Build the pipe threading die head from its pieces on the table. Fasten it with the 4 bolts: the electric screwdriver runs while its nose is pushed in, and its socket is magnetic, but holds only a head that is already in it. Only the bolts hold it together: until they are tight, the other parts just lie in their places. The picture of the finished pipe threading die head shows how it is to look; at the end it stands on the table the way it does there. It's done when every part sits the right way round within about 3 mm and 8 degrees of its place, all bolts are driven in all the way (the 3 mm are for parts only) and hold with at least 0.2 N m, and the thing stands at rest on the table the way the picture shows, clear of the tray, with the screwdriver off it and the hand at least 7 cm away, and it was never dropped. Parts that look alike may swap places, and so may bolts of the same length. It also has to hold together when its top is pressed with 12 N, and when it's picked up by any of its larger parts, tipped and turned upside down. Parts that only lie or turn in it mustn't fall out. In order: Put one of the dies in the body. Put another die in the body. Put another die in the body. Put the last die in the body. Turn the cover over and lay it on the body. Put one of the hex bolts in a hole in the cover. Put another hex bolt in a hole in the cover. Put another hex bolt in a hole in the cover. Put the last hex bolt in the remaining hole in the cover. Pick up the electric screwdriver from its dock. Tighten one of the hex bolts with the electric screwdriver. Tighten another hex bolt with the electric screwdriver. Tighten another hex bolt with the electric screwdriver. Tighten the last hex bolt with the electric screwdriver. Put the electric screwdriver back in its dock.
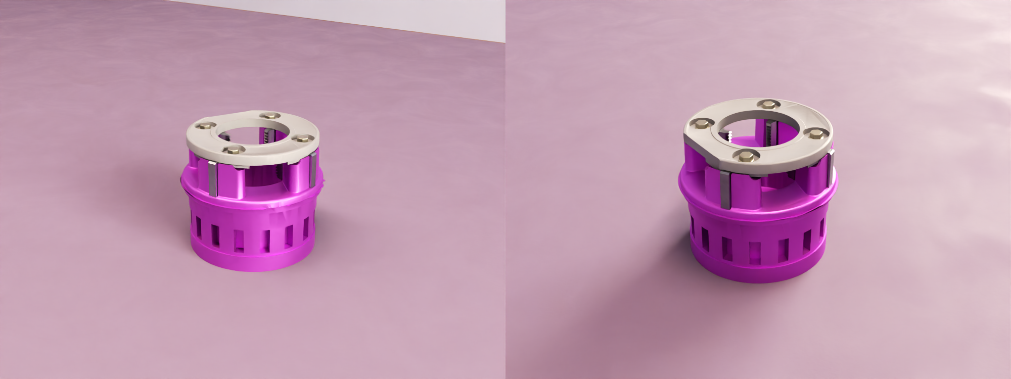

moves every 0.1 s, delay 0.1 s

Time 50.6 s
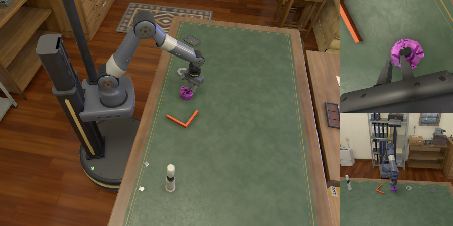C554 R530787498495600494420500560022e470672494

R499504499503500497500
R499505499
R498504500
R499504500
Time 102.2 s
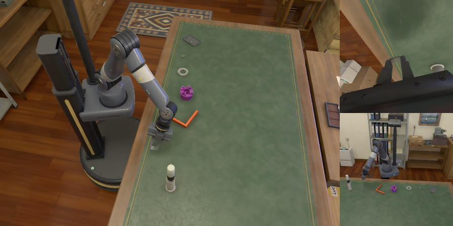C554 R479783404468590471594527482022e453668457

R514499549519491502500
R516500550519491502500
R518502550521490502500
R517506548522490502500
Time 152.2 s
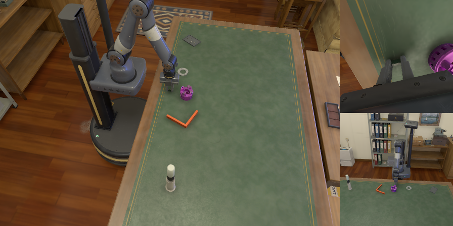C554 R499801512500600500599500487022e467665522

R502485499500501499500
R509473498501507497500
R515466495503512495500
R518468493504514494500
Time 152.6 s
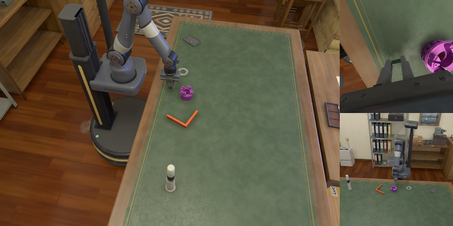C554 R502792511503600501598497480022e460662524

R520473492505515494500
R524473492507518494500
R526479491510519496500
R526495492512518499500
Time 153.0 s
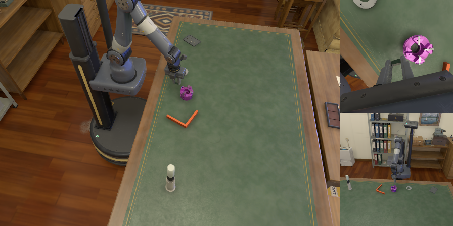C554 R511780508513599508589492456022e452659525

R523509494511516502500
R513514497507509502500
R504511499
R500505500
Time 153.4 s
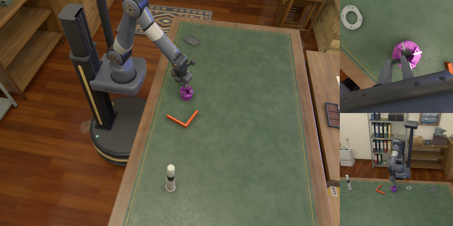C554 R520783505514597519580501440022e460663519

R499501500
hold
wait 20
R499502500
R499504500500499500500
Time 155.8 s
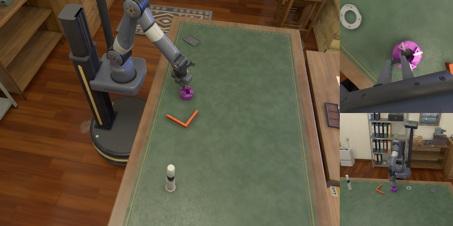C554 R519784505514597519580500440022e461663519

R499505500
R499503500
R499502500
R499501499
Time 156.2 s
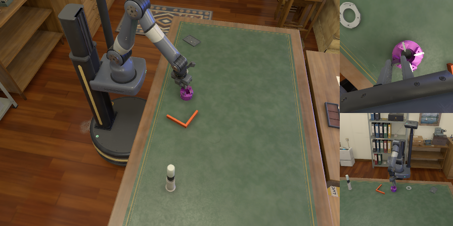C554 R519786505514597519580500441022e462664518

R499501499
R499501499498500501500
R499501499495500503500
R499501499492499506500
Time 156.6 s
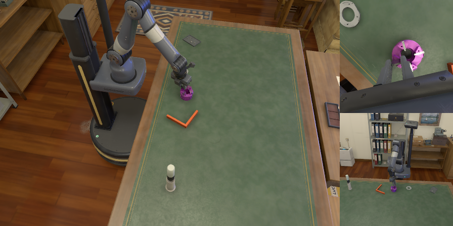C554 R519787505513597518580500440022e463664518

R500501500490499507500
R500502500491500506500
R500503500493500505500
R500503499495500504500
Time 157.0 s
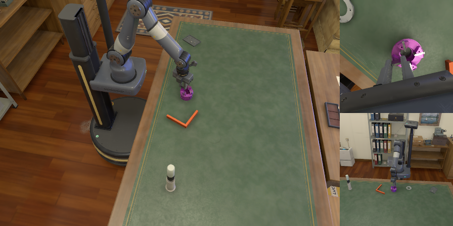C554 R519787505504600506581500441022e465664521

R501504499496500502500
R500505500498500501500
R500505500
R500504500
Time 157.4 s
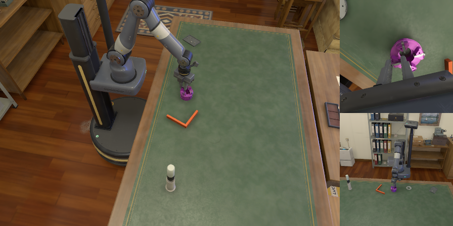C554 R519789505500600500581500441022e468665522

R499503499
R499502499
hold
hold
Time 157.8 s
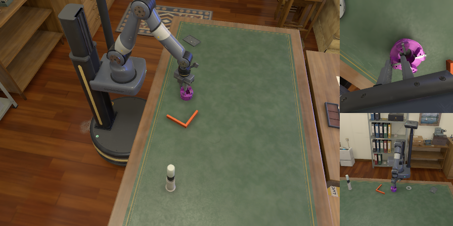C554 R519791505500600500581500441022e469666522

hold
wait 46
R500501500500500500515
R500501500500500500509
hold
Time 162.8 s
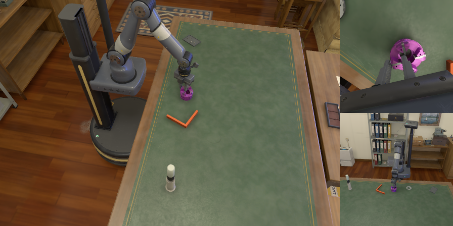C554 R520791505500600500581500441030e469666522

hold
R499498500
R499494500
R499488501500499500503
R500480505500497500500
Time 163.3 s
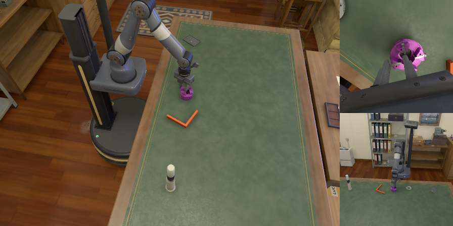C554 R519790505500600500581500441031e468666522

R501476513500492500515
R502480526500483500500
R502486538500476501516
R501489543500473501500
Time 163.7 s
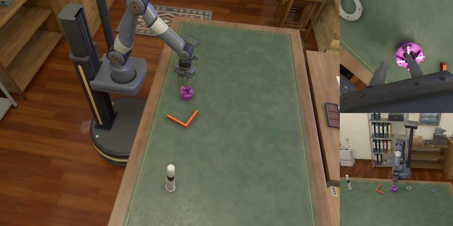C554 R520781511500600500588500453046e462662526

R500489544501472500515
R500489542501473500500
R501489540501473500513
R501489538501474500500
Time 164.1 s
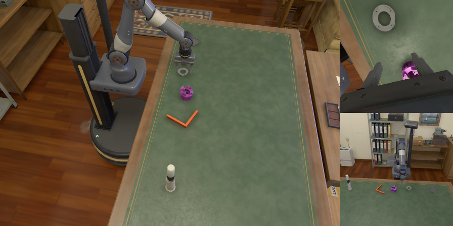C554 R521777530499600499600501492070e459661534

R501491533500478500505
R501494525500484499500
R500497515501491499500
R500499506501496500500
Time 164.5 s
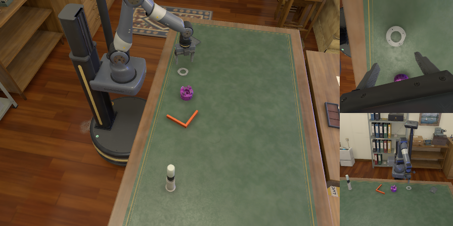C554 R521773545500600499597500525084e457660538

hold
hold
hold
hold
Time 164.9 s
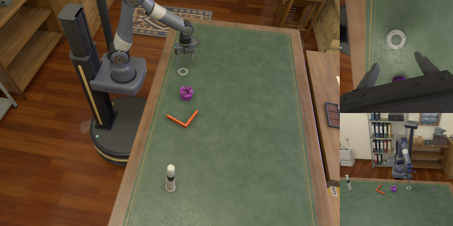C554 R521773547500600500596500529084e457660539

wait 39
R500501499497498499500
R500504499492496498500
R499508499486492496500
R500510499481487493500
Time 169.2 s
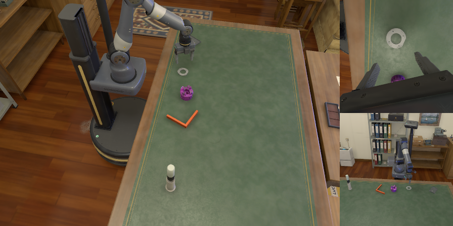C554 R521774546501600494595501532084e457660540

R502511500479483490500
R503512501479481489500
R502513502480479488500
R502513503483478488500
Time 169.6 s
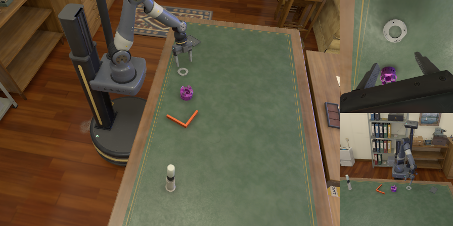C554 R522779547519592467585502552084e458661546

R503514504488477489500
R503515506491476491500
R501516508495477493500
R500516509498479494500
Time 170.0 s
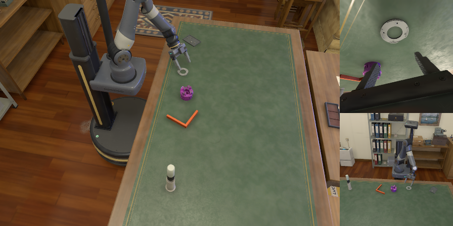C554 R523785548546579460563503578084e462664553

R499519506501484497500
R499522504502488499500
R499519502502493500500
R500515502501497500500
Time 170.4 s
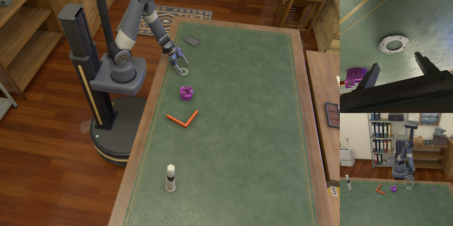C554 R523794551559576473541501591084e468668556

R500508500
hold
hold
hold
